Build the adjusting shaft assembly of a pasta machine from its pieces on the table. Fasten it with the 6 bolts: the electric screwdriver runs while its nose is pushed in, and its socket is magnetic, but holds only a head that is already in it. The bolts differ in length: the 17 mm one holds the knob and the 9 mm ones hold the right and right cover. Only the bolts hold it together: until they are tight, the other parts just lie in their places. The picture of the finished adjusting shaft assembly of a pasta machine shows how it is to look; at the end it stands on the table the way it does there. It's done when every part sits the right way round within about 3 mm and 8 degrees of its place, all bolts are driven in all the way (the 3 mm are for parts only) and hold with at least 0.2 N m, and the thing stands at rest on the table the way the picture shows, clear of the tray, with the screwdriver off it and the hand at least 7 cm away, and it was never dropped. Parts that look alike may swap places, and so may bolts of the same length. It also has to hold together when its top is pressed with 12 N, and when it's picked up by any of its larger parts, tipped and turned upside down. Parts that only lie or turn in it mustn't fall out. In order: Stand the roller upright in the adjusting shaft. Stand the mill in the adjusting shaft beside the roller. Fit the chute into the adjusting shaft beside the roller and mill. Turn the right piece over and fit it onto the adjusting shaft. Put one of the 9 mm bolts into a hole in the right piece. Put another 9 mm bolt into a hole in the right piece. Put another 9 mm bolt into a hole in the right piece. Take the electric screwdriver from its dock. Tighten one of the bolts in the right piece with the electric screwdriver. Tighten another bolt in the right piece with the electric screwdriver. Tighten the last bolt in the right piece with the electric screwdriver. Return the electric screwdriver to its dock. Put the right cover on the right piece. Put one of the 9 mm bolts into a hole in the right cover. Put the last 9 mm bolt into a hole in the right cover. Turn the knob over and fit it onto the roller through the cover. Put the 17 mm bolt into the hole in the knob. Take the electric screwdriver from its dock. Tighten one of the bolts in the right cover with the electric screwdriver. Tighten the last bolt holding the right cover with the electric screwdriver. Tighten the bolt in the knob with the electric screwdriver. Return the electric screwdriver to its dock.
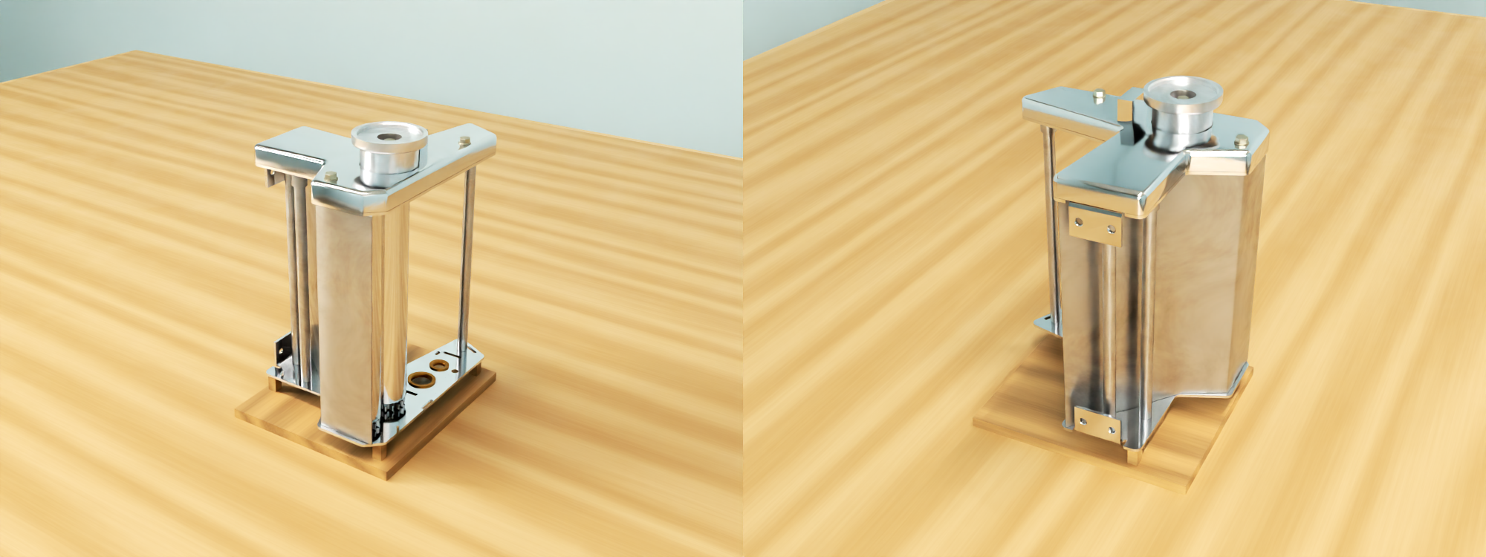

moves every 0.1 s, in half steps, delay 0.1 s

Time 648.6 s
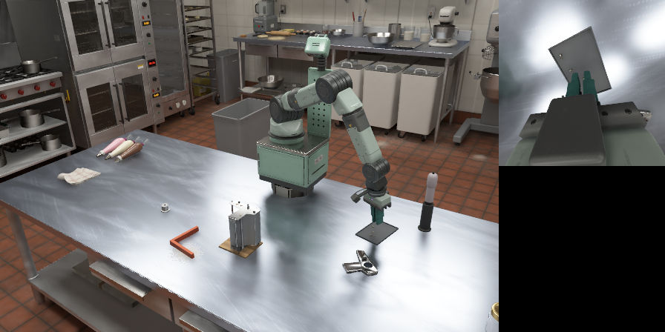C525 R612725592513599507548500412010e570598617

R502504501
hold
hold
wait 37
R498502499500504500500
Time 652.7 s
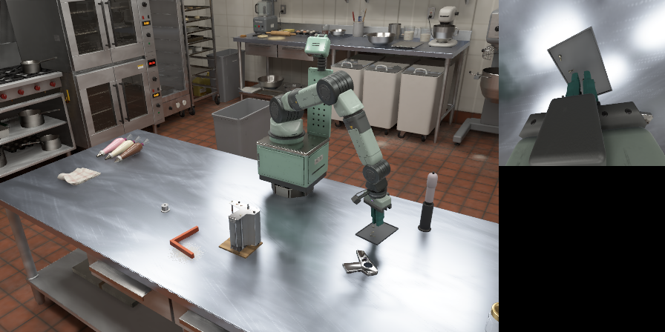C525 R613726592513599507548500412010e571599617

R499508497500506500500
R498516496500512500500
R496522495500516500500
R494524494500516500500
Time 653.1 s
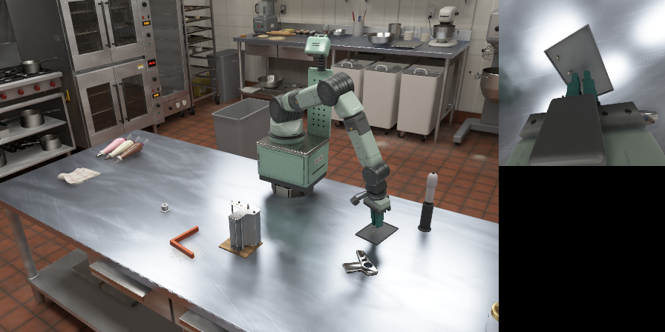C525 R612728591513599506542500409010e571601617

R494524494499514502500
R498518496500510500500
R499512497
R499506497500502500500
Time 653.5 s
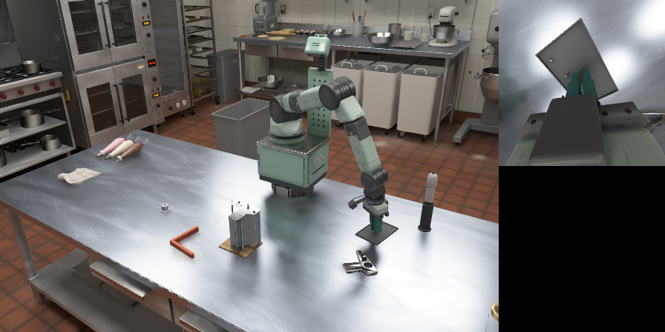C525 R611732590513599505534500406010e573604616

hold
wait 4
R499502502
R499504502
R500506500
